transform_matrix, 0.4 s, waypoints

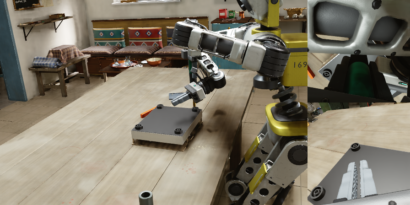R 394 -20 151, 86 37 -35, 38 -92 -3, 7. L 324 -156 233, -1 1 -100, -41 91 1, 31. Base. Camera 217 1303 647, 19 -92 -34, -98 -17 -7
right matrix: 0.334 0.380 0.862 0.394 0.103 -0.924 0.368 -0.020 0.937 -0.034 -0.348 0.151; gripper: 0.007
left matrix: -0.913 -0.407 -0.010 0.324 -0.407 0.913 0.006 -0.156 0.007 0.009 -1.000 0.233; gripper: 0.031
base: 0.000 0.000 0.000

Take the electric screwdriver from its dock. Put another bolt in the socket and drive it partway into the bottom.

right matrix: 0.334 0.380 0.862 0.395 0.103 -0.924 0.368 -0.020 0.937 -0.034 -0.348 0.151; gripper: 0.009
left matrix: -0.913 -0.407 0.003 0.326 -0.407 0.913 -0.002 -0.158 -0.002 -0.003 -1.000 0.233; gripper: 0.000
